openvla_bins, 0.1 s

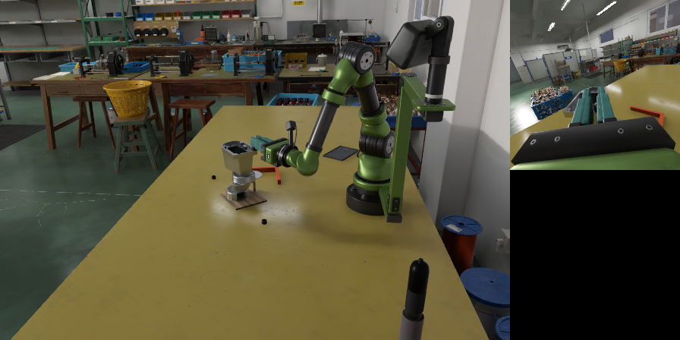R 5 -91 1287, -65 -34 68, 76 -28 59, 13. Camera 648, -4 -92 -39

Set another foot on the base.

127 123 127 127 129 130 109
